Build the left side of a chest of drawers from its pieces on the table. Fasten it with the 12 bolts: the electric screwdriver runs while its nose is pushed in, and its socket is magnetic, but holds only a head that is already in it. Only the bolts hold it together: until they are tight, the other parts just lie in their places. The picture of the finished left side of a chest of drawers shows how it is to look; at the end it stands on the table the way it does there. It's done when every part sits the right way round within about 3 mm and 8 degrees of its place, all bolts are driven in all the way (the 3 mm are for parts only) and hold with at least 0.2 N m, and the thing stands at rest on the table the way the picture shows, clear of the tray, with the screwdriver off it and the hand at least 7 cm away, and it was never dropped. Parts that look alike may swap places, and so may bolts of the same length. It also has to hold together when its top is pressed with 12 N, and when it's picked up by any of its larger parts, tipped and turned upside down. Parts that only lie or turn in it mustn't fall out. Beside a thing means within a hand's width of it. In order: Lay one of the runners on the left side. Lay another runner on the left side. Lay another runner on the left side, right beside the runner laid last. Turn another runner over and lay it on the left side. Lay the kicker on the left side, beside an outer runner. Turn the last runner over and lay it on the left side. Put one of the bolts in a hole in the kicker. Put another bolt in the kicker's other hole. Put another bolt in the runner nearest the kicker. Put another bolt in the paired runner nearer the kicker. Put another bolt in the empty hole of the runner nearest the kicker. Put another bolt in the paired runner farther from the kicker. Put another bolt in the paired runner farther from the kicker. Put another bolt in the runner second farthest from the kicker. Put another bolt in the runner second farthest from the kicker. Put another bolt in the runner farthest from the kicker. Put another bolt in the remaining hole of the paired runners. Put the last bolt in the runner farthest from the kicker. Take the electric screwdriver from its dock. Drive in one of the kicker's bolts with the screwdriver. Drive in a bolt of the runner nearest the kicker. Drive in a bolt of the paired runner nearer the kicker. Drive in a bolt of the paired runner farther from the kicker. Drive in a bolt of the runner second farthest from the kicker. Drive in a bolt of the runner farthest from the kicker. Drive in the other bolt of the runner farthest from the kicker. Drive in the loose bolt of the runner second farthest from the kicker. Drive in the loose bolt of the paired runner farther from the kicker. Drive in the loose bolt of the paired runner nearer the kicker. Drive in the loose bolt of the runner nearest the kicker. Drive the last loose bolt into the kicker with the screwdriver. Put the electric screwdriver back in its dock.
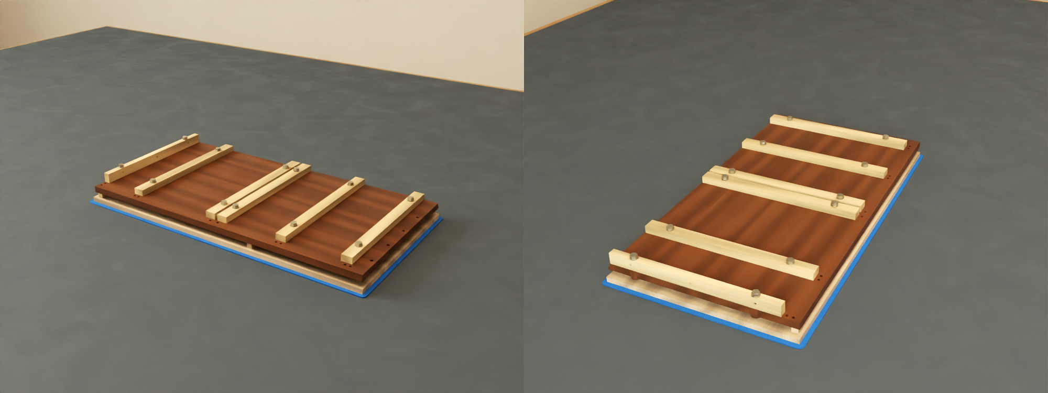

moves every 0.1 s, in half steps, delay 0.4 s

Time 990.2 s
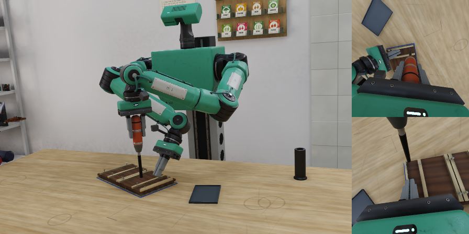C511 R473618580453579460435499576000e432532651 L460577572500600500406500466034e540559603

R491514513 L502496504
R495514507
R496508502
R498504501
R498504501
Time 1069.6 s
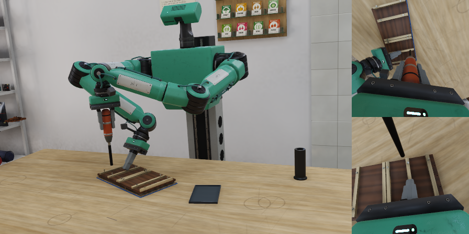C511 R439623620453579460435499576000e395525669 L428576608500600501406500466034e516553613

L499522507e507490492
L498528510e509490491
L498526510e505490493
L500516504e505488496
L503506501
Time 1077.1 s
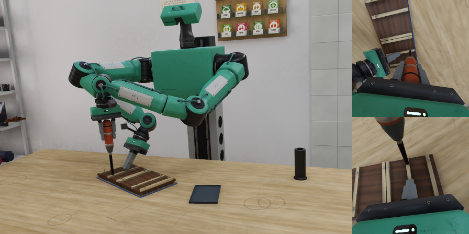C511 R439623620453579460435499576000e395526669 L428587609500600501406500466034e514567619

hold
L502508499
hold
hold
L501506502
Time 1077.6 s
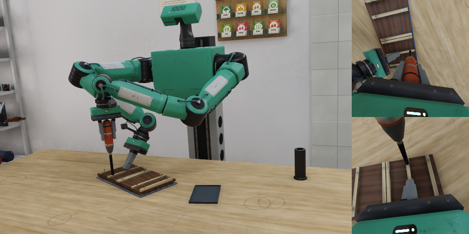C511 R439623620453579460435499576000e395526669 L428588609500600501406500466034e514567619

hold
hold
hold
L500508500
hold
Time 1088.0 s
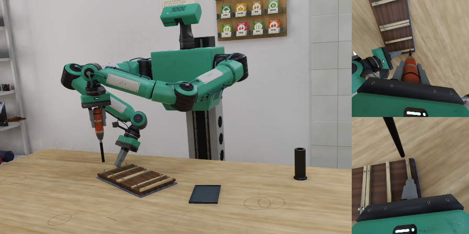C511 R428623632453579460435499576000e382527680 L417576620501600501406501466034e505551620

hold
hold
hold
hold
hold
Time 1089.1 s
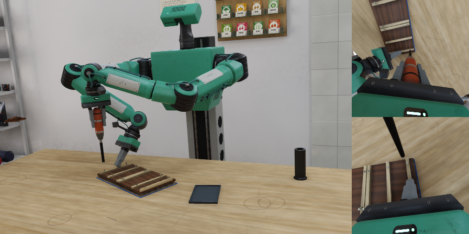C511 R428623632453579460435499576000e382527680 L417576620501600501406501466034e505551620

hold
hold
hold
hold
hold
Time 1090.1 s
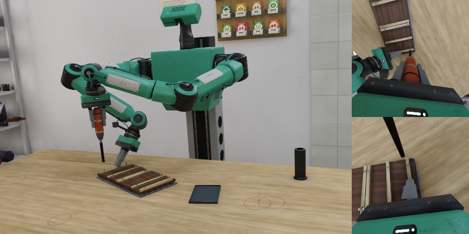C511 R428623632453579460435499576000e382527680 L417576620501600501406501466034e505551620

L502520504e505490493
L503508501
L503502501e503490496
L503500501e503484496
L503500501
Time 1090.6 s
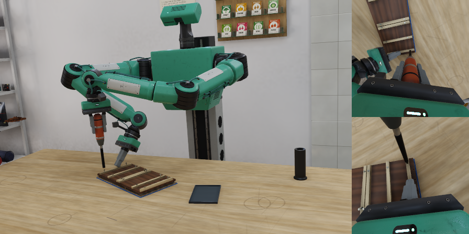C511 R428623632453579460435499576000e382527680 L417583622501600501406501466034e507550619

hold
hold
L503498501
hold
hold
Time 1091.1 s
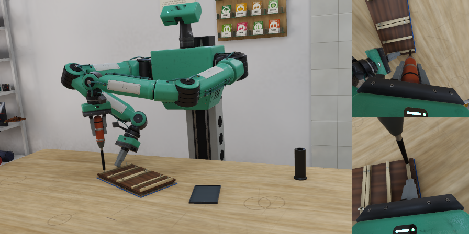C511 R428623632453579460435499576000e383527680 L417585622501600501406501466034e508547617

hold
hold
hold
hold
hold
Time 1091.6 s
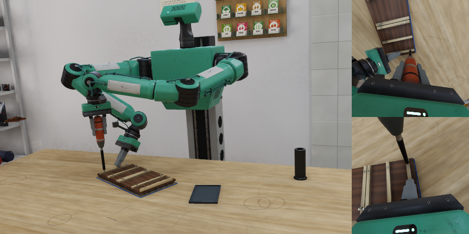C511 R428623632453579460435499576000e383527680 L417585622501600501406501466034e508548617

L503500501
L501502502
L503506501
hold
L503504501
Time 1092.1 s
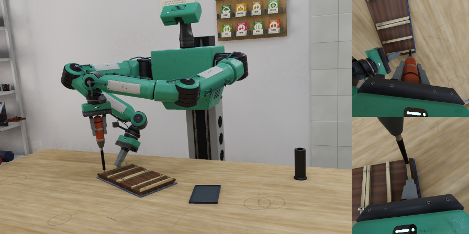C511 R428623632453579460435499576000e383527680 L417585622501600501406501466034e508548618

hold
L503506501
hold
hold
L503504501
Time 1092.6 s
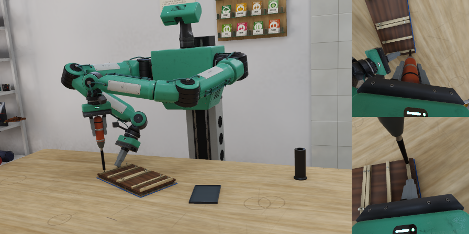C511 R428623632453579460435499576000e383527680 L417586622501600501406501466034e508548618

L503506501
hold
hold
hold
L501506502
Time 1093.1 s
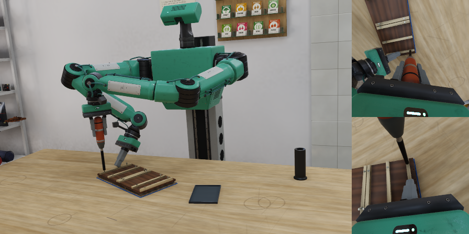C511 R428623632453579460435499576000e383527680 L417586622501600501406501466034e508548618

hold
hold
L503506501
hold
hold
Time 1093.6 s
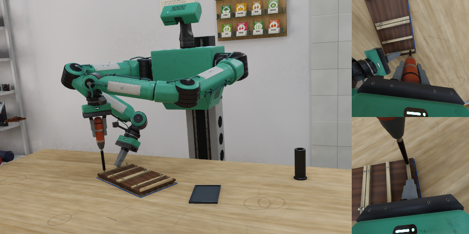C511 R428623632453579460435499576000e383527680 L417586622501600501406501466034e508548618

hold
hold
hold
hold
L503506501
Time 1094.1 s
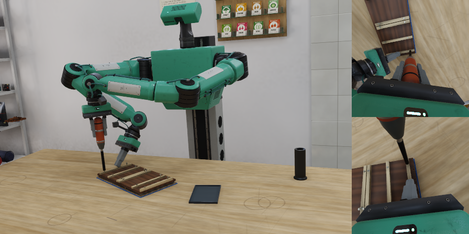C511 R428623632453579460435499576000e383527680 L417587622501600501406501466034e508548618

hold
hold
hold
L503506501
hold
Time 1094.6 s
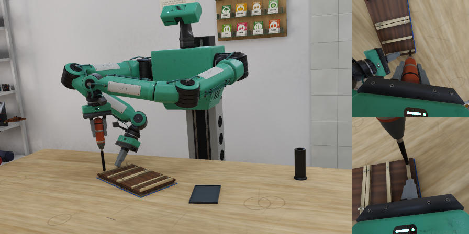C511 R428623632453579460435499576000e383527680 L417587622501600501406501466034e508548618

hold
hold
hold
hold
hold
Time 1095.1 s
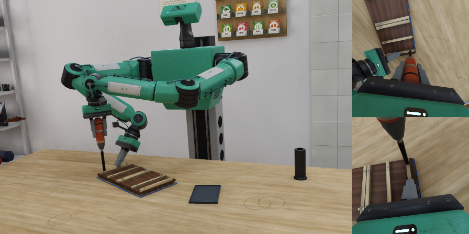C511 R428623632453579460435499576000e383527680 L417587622501600501406501466034e508549618

hold
Le463632576
hold
L504508498
hold
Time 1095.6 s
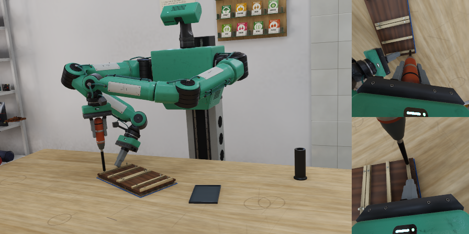C511 R428623632453579460435499576000e383527680 L417587622501600501406501466034e508549618

hold
hold
L501506502
hold
hold
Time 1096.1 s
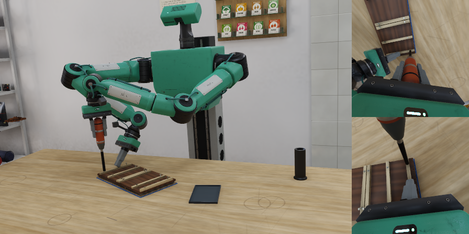C511 R428623632453579460435499576000e382527680 L417587622501600501406501466034e503565627

L502506499
hold
hold
hold
hold
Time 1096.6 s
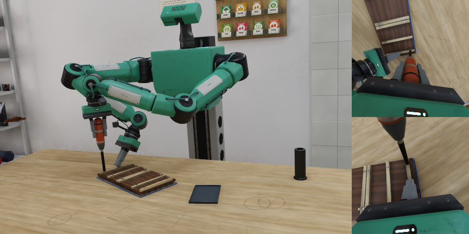C511 R428623632453579460435499576000e383527680 L417587622501600501406501466034e503565627

hold
hold
L503506501
hold
hold
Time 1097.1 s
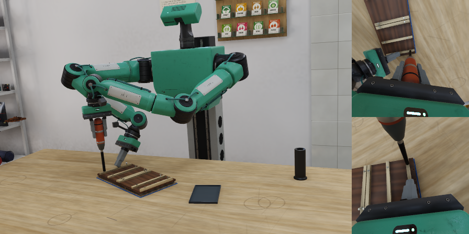C511 R428623632453579460435499576000e382527680 L417587622501600501406501466034e503565627

hold
hold
L502506499
hold
hold
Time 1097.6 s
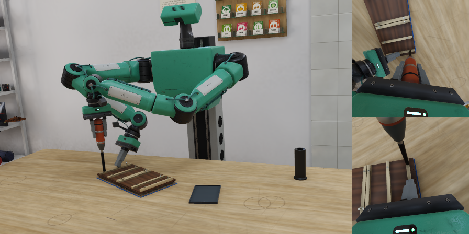C511 R428623632453579460435499576000e382527680 L417588622501600501406501466034e504565627

hold
hold
hold
hold
hold
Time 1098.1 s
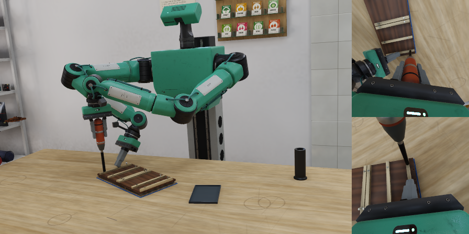C511 R428623632453579460435499576000e382527680 L417588622501600501406501466034e504565627

Le487536533
hold
hold
hold
hold
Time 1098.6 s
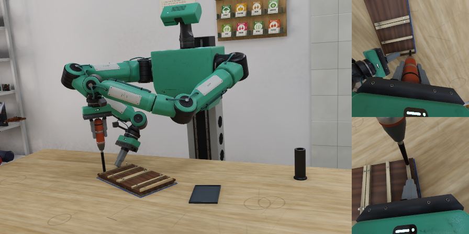C511 R428623632453579460435499576000e382527680 L417588622501600501406501466034e504565627

hold
hold
hold
hold
hold
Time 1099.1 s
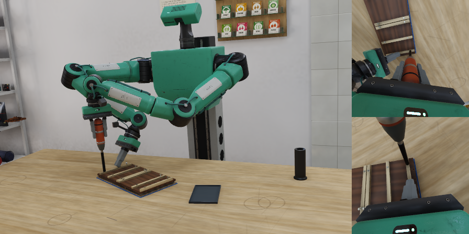C511 R428623632453579460435499576000e382527680 L417588622501600501406501466034e502569631

hold
hold
hold
hold
hold
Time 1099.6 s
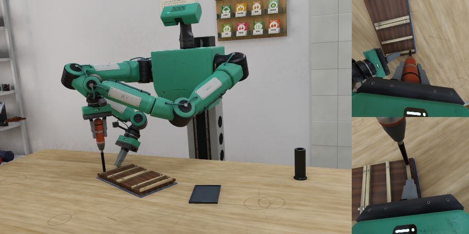C511 R428623632453579460435499576000e382527680 L417588622501600501406501466034e502569631

hold
hold
hold
hold
hold
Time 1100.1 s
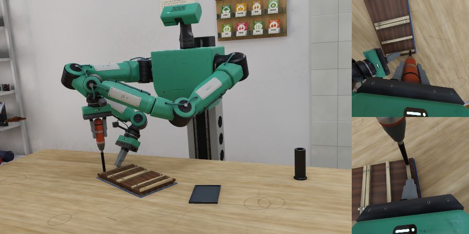C511 R428623632453579460435499576000e382527680 L417588622501600501406501466034e502569631

hold
hold
hold
hold
hold
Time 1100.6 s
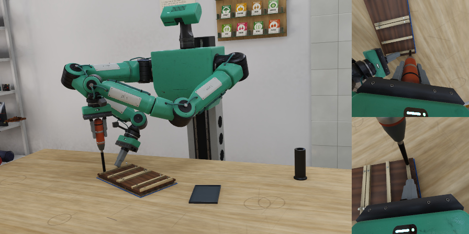C511 R428623632453579460435499576000e382527680 L417588622501600501406501466034e502569631

hold
hold
hold
hold
hold
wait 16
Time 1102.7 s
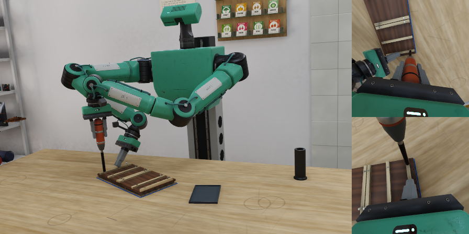C511 R428623632453579460435499576000e382527680 L417588622501600501406501466034e502569631

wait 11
R500488500 L503490501e503488492
R498470501502500499500 L504474500e506474481
R492446506505500496500 L522466494499504503500e524468462
R485426514507500492500 L545458487499508503500e542466444
R476414518511500486500 L570466479500512500500e563474434
R468414522515500481500 L589476472500516500500e580480432
R463416525517502481500 L596480469500520500500e595474430
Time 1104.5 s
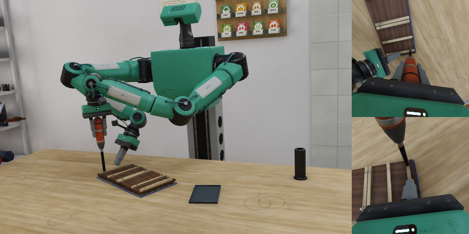C511 R428621632453579461435499576000e382525681 L417586621501600501406501466034e502567629

R458418529519502480500 L598482468502520499500e600458431
R457422530520500477500 L597482466502518499500e605446436
R454422529520500477500 L597480466500518500500e608436443
R455424531520500477500 L598482468500520500500e610432451
R458422532520500477500 L598482468502520499500e609426463
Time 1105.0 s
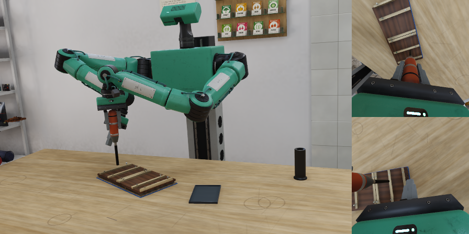C511 R420599637465589471435500576000e371509701 L436579615499600500402499479034e522560612

R459426531521500479500 L598480468502518499500e608426475
R459434526519500480500e491502542 L598480468500518500500e603448483
R468452522515502484500 L598484468500520500500
R480468514511502490500 L598482468500520500500
R492482506 L598478468500518500500e597468504
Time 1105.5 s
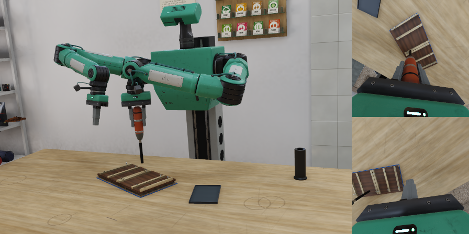C511 R407577645487598488435500576000e363503727 L462576606500600501400500497034e552544597

R500494504502500499500 L598482468500518500500e596462509
L599480470500518500500
L597480471500520500500
L594482470500520500500
L592484471500518500500
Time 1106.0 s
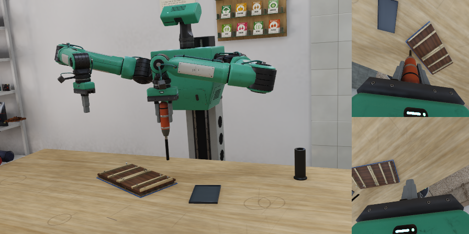C511 R399566650500600500435500576000e361503735 L488572597500600501401500515034e580535596

L589486472500516500500e571494528
R501498502 L581486474499516498500
L562488481499512498500
L539492490500508500500
L518494496
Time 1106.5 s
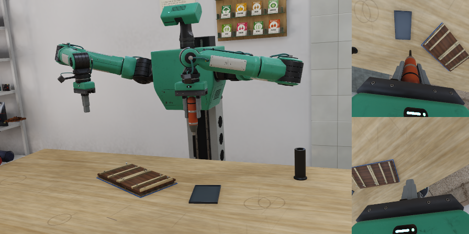C511 R399566650500600500435500576000e361503735 L514568589499600501406499533034e605533601

hold
L501496502
hold
hold
hold
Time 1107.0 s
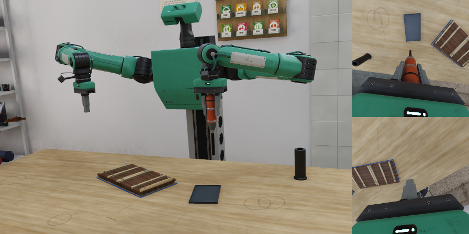C511 R400566650500600500435500576000e361503735 L529566584499600501410499543034e617532607

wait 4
B500500499
B500500489
B500500474
B500500458
B500500446
B500500439
B500500436
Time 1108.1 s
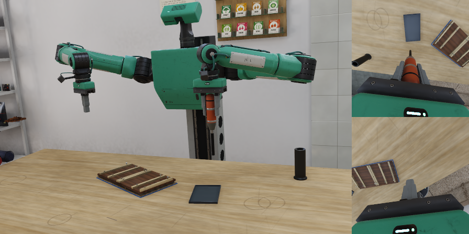C511 R399566652500600501436499577000e361503737 L527566583499600501410499544034e615532606

B500500439
B500500447
L503496501500500500500 B500500460
B500500476
hold
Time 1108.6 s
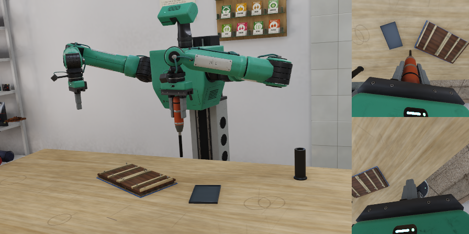C511 R383566679500600500453500588000e364503770 L495566585500600501421499561034e586532589

hold
hold
hold
hold
hold
